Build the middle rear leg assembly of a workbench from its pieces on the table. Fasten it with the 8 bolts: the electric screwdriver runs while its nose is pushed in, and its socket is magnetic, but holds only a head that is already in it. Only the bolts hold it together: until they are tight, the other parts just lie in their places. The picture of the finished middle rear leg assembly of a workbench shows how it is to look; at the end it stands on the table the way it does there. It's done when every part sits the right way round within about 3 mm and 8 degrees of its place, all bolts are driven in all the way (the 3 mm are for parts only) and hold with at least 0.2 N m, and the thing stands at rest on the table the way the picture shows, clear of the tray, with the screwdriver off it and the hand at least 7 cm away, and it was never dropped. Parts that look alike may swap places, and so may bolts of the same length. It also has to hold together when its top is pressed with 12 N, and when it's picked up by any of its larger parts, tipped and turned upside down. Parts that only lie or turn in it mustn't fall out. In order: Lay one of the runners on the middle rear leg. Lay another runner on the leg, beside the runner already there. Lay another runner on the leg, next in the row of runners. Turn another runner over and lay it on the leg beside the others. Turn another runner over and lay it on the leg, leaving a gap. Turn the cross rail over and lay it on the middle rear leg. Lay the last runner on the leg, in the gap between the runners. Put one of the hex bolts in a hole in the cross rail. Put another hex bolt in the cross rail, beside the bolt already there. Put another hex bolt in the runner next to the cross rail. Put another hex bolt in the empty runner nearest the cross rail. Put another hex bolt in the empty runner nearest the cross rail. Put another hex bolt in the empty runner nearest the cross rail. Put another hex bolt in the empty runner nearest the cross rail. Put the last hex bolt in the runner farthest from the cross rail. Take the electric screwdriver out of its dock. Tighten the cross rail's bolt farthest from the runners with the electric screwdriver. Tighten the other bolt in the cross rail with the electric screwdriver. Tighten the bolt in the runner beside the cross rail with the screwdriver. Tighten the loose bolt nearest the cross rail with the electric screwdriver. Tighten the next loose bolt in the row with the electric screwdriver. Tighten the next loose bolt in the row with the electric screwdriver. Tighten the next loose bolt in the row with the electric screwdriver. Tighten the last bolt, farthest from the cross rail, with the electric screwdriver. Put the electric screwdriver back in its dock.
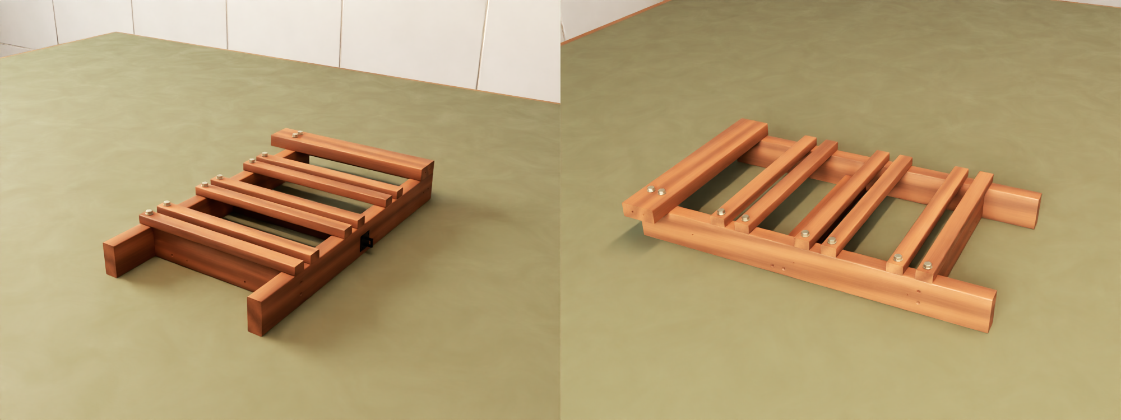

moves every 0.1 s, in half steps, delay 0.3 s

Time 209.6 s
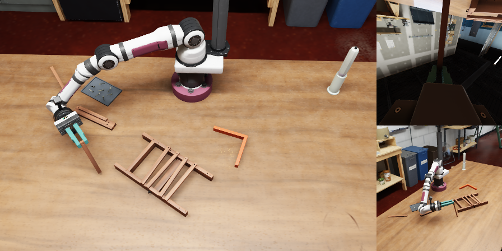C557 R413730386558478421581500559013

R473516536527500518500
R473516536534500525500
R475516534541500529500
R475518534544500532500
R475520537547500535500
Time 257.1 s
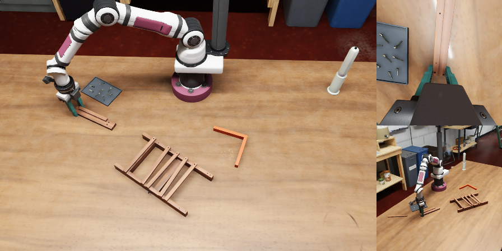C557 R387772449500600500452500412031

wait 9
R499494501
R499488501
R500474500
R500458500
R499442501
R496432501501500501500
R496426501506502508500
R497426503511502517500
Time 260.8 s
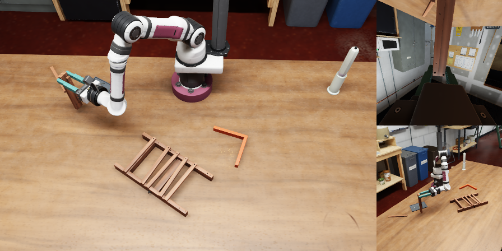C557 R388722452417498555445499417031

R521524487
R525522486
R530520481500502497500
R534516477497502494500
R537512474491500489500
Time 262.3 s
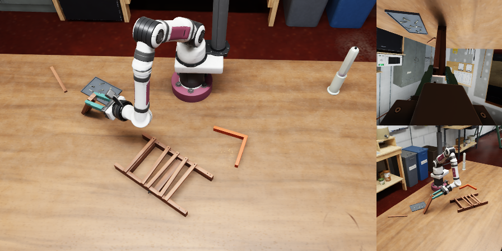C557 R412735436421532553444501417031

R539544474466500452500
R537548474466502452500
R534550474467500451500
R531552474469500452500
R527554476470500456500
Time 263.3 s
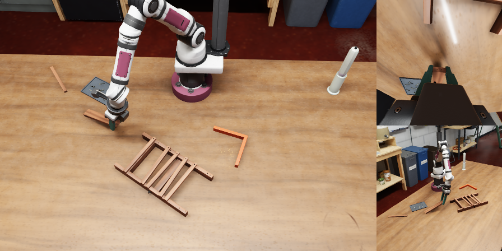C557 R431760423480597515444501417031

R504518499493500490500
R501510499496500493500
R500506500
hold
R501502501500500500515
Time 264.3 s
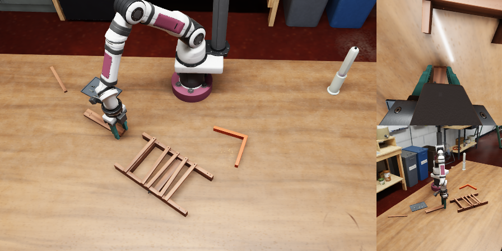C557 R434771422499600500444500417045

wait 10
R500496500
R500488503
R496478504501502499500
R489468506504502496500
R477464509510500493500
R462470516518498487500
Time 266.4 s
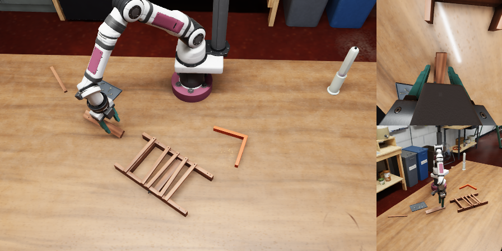C557 R425761425509599513445515418046

R466498514517498491500
R479500507510498496500
hold
hold
R500500500
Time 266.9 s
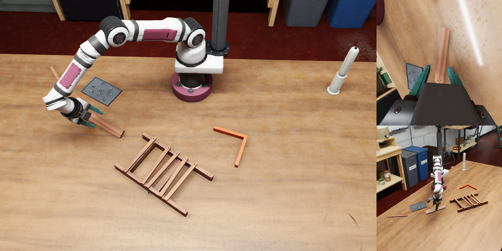C557 R411759431524591535449542425046

hold
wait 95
R500504500
R501508501
R506516503
R507522504500498500494
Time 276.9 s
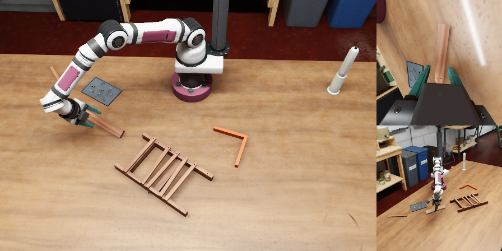C557 R410760431524590537450544426046

R509526506
R507528507500498500500
R506522506
R504516504
R503510503
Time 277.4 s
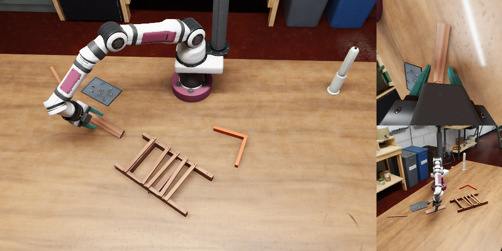C557 R411764432524590537450544425040

R503506503
R501502501500500500503
R501502501500500500503
R501502501500500500494
hold
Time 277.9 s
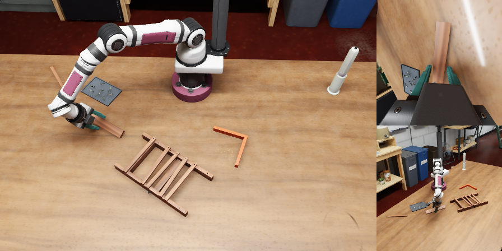C557 R412768433524590537451544425040

hold
R500500500500500500494
hold
R500500500500500500494
hold
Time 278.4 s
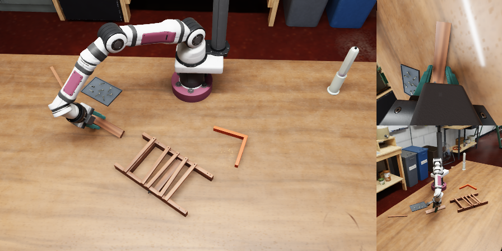C557 R412768433524590537451544425034

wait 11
R500498500
R500490500
R500478500
R499462501
R500450500
R508444494500504500500
R521448484500508500500
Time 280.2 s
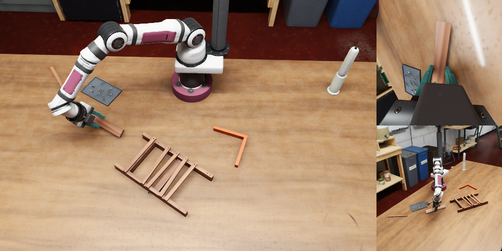C557 R413766433523590537450543425031

R538462470496518501500
R556476457494526503500
R572488447493534504500
R583498439492538506500
R584502434493540507500
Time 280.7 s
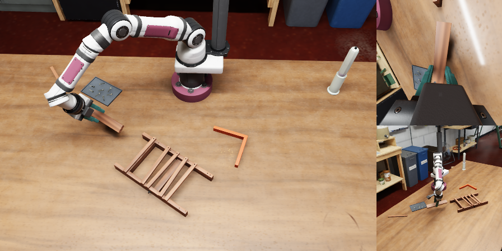C557 R417753430524591534445541427031

R583502436493542507500
R582502437493542507500
R582502440493542507500
R582502440493542507500
R582502440494540509500
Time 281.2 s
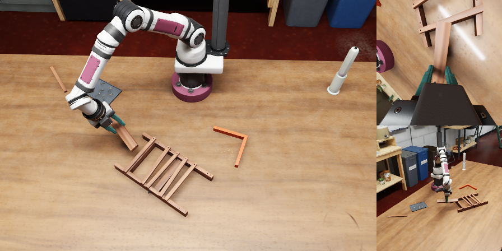C557 R438752415526595519421533448031

R582500440496540510500
R580500439496542510500
R580500436496542510500
R580500436497540509500
R580502439499540510500
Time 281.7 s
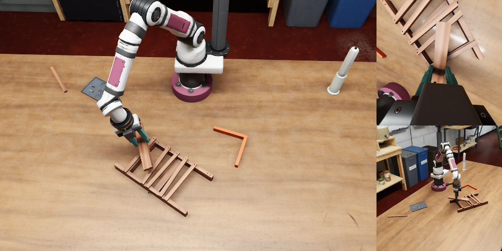C557 R460753399521597506405522480031

R579502440499542510500
R577502439500542508500
R576504437500540508500
R580504439501540510500
R580502441501540510500
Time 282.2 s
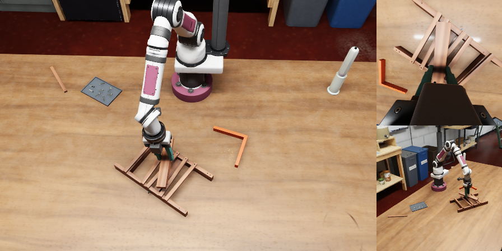C557 R481753382511599499402511517031

R572504447501536507500
R558510456501528504500
R538516467500520503500
R521518479500512503500
R510518490
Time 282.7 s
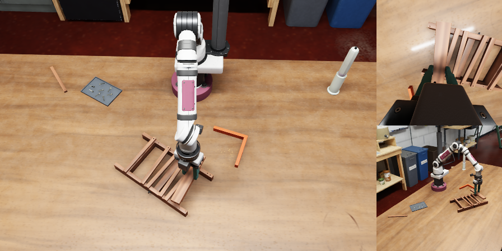C557 R502754367501600499414501551031

R503516497
R500512500
R500506500
R500502500
hold
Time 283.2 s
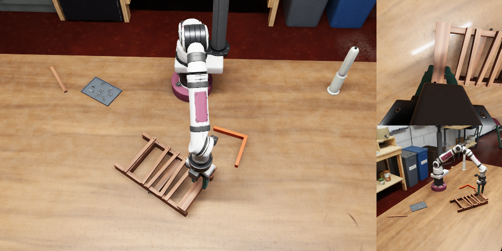C557 R507758362499600500419499559031

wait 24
R500500500500500500508
R500504500
R500508500
R500508500
R500508500
R501510499
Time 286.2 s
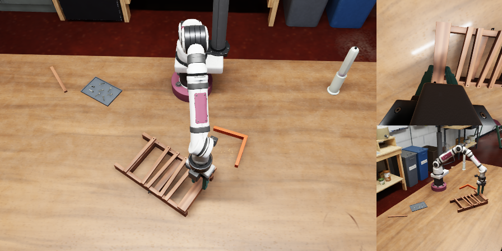C557 R507760362499600500419499559031

R501510499
R500506500500500500508
hold
R500502500
hold
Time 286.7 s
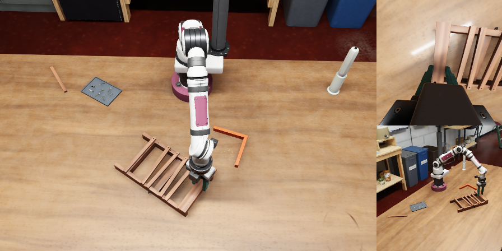C557 R508762362499600500419499559031

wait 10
R500502500500500500514
R500502500500500500508
hold
hold
hold
hold
hold
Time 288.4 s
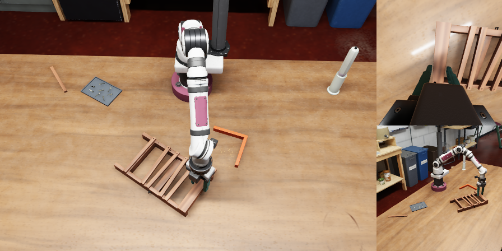C557 R508762362499600500419499559039

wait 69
R500498500
R499492501
R494486506500502500500
R482480516500508500500
R468476527500514500500
R449482543500520500500
R435490557500526500496
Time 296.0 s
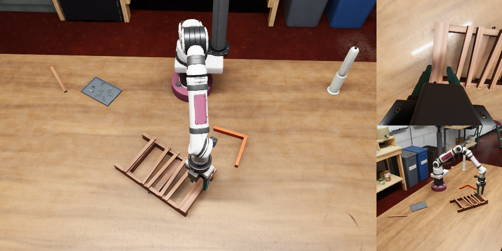C557 R507760363499600500420499560039

R424496568500528500500
R420498576503530500500
R419498574503532500496
R421500571501532501500
R420502570501532501496
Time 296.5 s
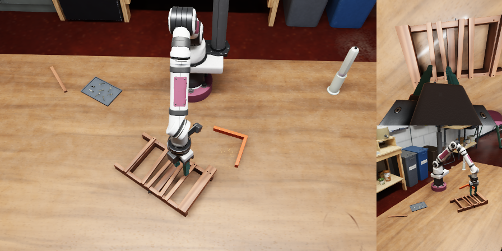C557 R491757376500600499434501575035

R420502570501532501500
R420500570503532503500
R418500568504532501500
R417500570503532500500
R416500571501532501500
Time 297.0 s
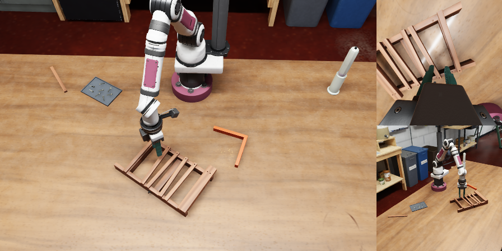C557 R469757395501600498459502591027

R420500570503532503503
R421500571503530503500
R419502571503530503500
R416502571503532503496
R416502571501532501500
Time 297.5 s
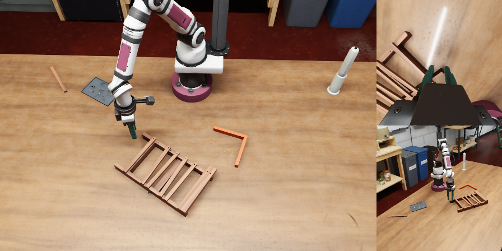C557 R447757413501600499487501599028

R416502571501532501500
R417502573504532501500
R419500571504532501500
R419500571503532503500
R419500571503532503500
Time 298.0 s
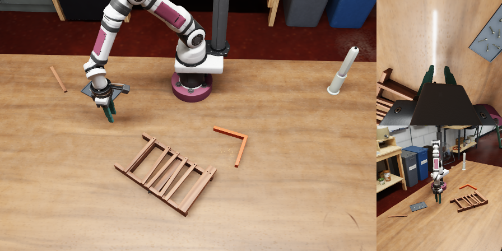C557 R425757431501600498516501599026

R420498573501530501500
R419498571501530501500
R416498571503532503500
R416498571503532503500
R419502574501532501500
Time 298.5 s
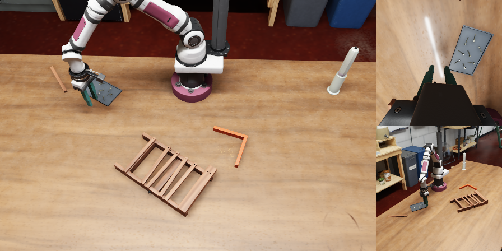C557 R406757448501600499541501591026

R419504574501532501500
R417502573503532503500
R418502568503530503500
R423506564501528501500
R430512560501526501500
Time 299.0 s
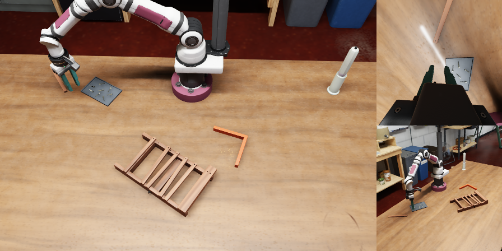C557 R382757469502600499568500573026

R447522548501522504500
R465528533501516504500
R479526516
R490520507
R496512501
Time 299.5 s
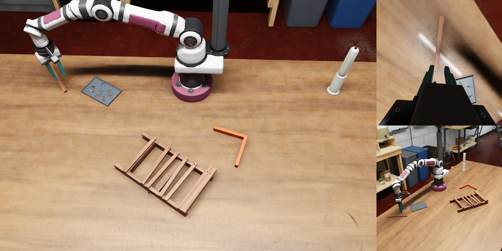C557 R365760484501600499583499556026

hold
hold
hold
hold
hold
hold
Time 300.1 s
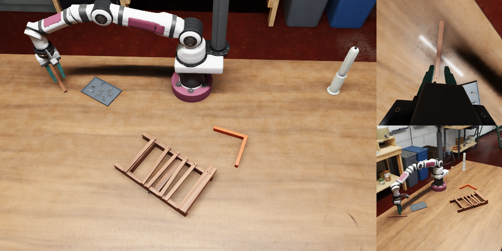C557 R363764485500600500584500554026

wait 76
R499502501
R497504503
R494510506
R489518509500502500500
R489524511
R492526511500500500500
R494522506
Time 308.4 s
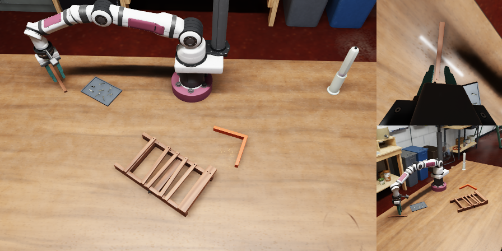C557 R362765486500600500584500554026

R496516504
R497512503
hold
R499504499
hold
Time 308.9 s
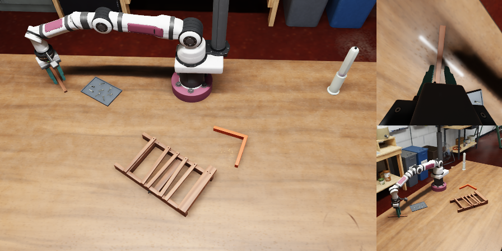C557 R360771488501600500584500554026

hold
R500500500500500500496
hold
hold
R500500500500500500496
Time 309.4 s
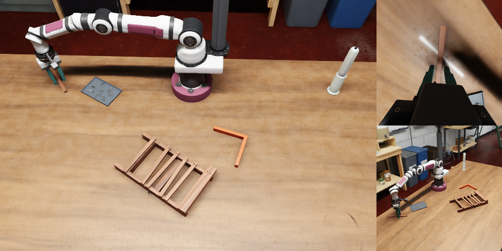C557 R360772488500600500584500554026

hold
R500500500500500500496
hold
R500500500500500500496
hold
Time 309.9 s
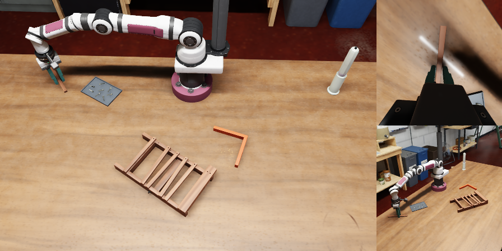C557 R360772488500600500584500554015

R500500500500500500497
hold
R500500500500500500497
R500500500500500500497
R500500500500500500497
R500500500500500500497
R500500500500500500497
R500500500500500500497
R500500500500500500497
R500500500500500500497
R500500500500500500497
R500500500500500500497
R500500500500500500497
R500498500500500500497
R500492500500500500497
R500484500500500500497
R501468501500500500497
R501452501500500500497
R504444496500498500505
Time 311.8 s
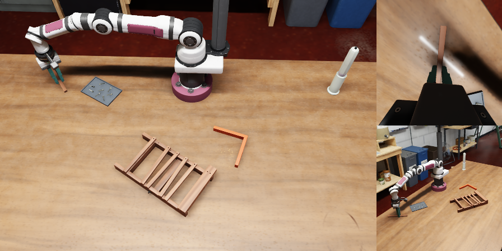C557 R360771488500600500584500554013

R513442487500494500500
R525452474501486499500
R541466462500480497500
R555482447499472499500
R565492437499466499500
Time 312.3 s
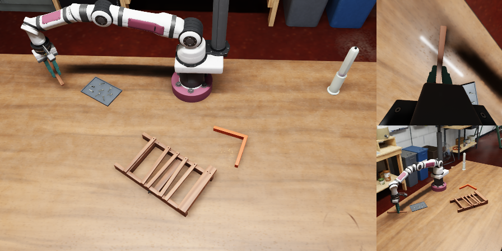C557 R361759487500600500583501555013

R573498429500462497500
R579500426500460497500
R579500426500460497500
R579500426500460497500
R577500424500460497500
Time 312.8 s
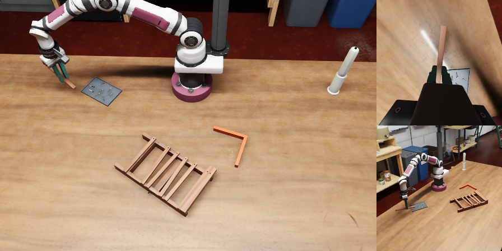C557 R376754473499600500566500575013

R579500423499460499500
R579500423499460499500
R579500423499460496500
R577502424499460496500
R577502422499460499500
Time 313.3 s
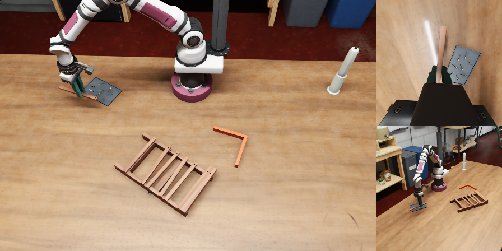C557 R397754453499600501534500594013

R579502423499460499500
R581502426499458499500
R580500427497458497500
R580500427497460497500
R579500426500460497500
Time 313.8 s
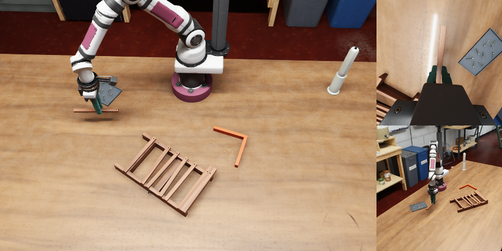C557 R418754433499600501498499600013

R574498424500460497500
R573500423497460497500
R574502424497460497500
R574504427499460499500
R574504430499460499500
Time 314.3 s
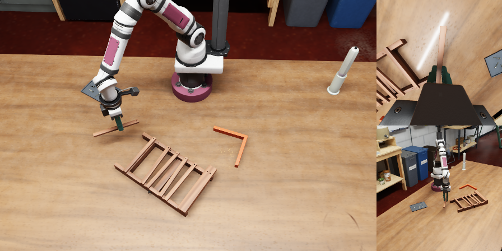C557 R439754414499600501462498592013

R566510439497466497500
R553516449497472497500
R536522463497480497500
R522528477499488499500
R511526489
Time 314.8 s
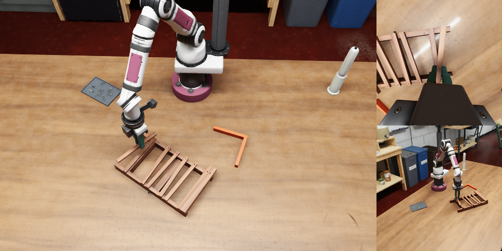C557 R458755397499600501432499574013

R504520496
R500514500
R500508500
hold
hold
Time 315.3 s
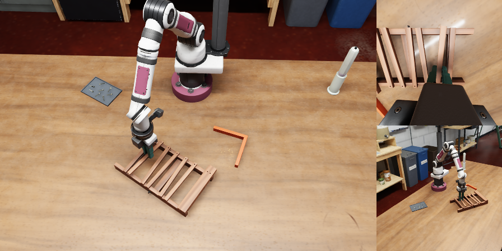C557 R464761391500600500425500567013

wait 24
R500504500
R500508500
R500508500
R501508501
hold
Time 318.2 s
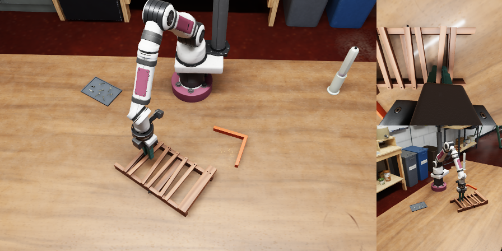C557 R464762391500600500425500566013

hold
R500502500
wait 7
R500502500500500500515
R500502500500500500505
hold
hold
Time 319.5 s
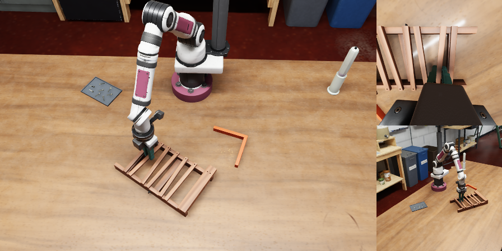C557 R464764391499600499425500566013

hold
hold
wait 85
R500494500
R499484501
R493476510501504501500
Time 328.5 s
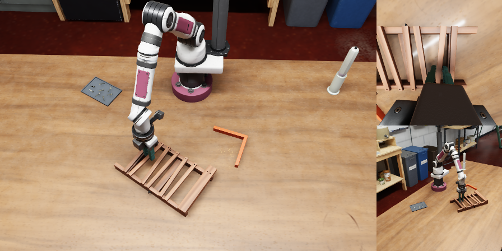C557 R464764391499600499425500566018

R486472520501510501500
R471474538503520503500
R454478556503530506496
R441488571506538508500
R437496581506542508500
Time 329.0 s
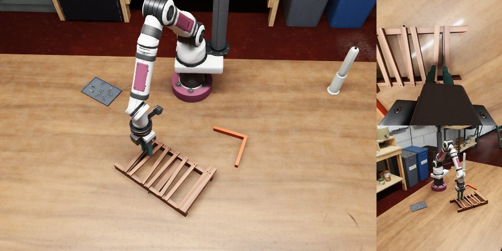C557 R462759393499600500428499569018

R437500587506544511500
R436500588506544511500
R433500585506544511500
R433498583504546513500
R434498584503546514503
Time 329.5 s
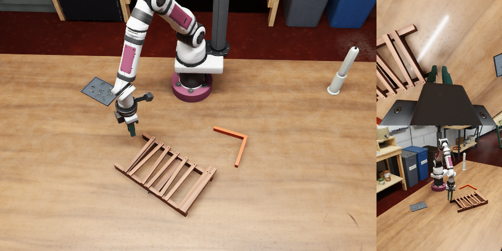C557 R447756412493600504455494589014

R436502585503544514500
R434502587503544514500
R433502585503544517496
R431498587503544517500
R431496587500544517500
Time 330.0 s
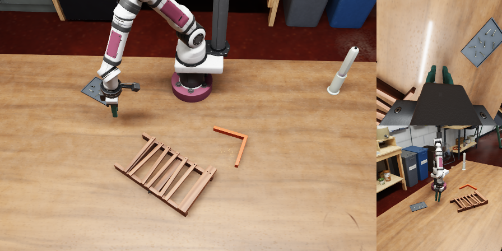C557 R428757436486599510499490599017

R431496584500544517500
R433498583500542517500
R440500575499538516500
R448502564499532516500
R462502547500524511500
